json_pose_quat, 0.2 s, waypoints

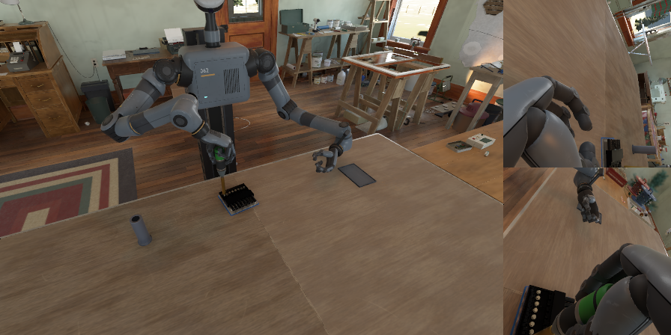R 457 -111 203, 2 0 -100, 24 97 0, 26, tips 17 16 124, 25 60 125, 6 59 125, -14 43 56. L 492 276 101, -15 -98 12, -84 20 50, 5, tips 18 -31 107, 25 -61 109, 6 -44 75, -13 -41 67. Base. Camera 1181 -288 722, -74 30 -60, 38 92 -2
{"right": {"position": [0.457, -0.111, 0.203], "rotation": [0.008, 0.122, 0.992, 0.001], "gripper": 0.026, "thumb": [0.017, 0.016, 0.124], "index": [0.025, 0.060, 0.125], "middle": [0.006, 0.059, 0.125], "ring": [-0.014, 0.043, 0.056]}, "left": {"position": [0.492, 0.276, 0.101], "rotation": [0.678, 0.548, -0.373, 0.320], "gripper": 0.005, "thumb": [0.018, -0.031, 0.107], "index": [0.025, -0.061, 0.109], "middle": [0.006, -0.044, 0.075], "ring": [-0.013, -0.041, 0.067]}, "base": [0.000, 0.000, 0.000]}

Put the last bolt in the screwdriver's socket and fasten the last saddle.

{"right": {"position": [0.457, -0.111, 0.202], "rotation": [0.012, 0.126, 0.992, 0.001], "gripper": 0.012, "thumb": [0.020, 0.047, 0.116], "index": [0.024, 0.046, 0.120], "middle": [0.006, 0.045, 0.118], "ring": [-0.013, 0.043, 0.056]}, "left": {"rotation": [0.676, 0.549, -0.372, 0.319], "thumb": [0.018, -0.032, 0.108], "index": [0.025, -0.060, 0.109]}}
